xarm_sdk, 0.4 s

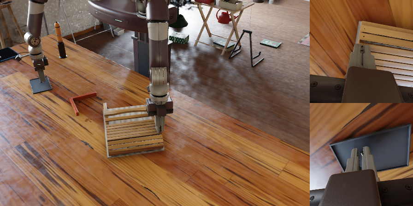R 431 -254 26, 0 0 -100, 43 90 0, 9. L 363 516 85, 6 8 -100, 80 -59 0, 6. Base. Camera 1026 1089 825, -60 -55 -58, -67 74 0
right.set_servo_cartesian([431.1, -253.6, 26.1, 179.8, 0.1, 154.8])
right.set_gripper_position(83)
left.set_servo_cartesian([363.3, 516.4, 84.9, -180.0, -5.6, 53.6])
left.set_gripper_position(54)
base.move(0.0, 0.0, 0.0)

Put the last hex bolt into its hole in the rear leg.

right.set_servo_cartesian([430.9, -253.8, 26.2, 179.8, 0.0, 154.8])
right.set_gripper_position(87)
left.set_servo_cartesian([363.5, 516.3, 80.1, -179.9, -5.6, 53.5])
left.set_gripper_position(2)
base.move(0.0, -0.2, 0.0)
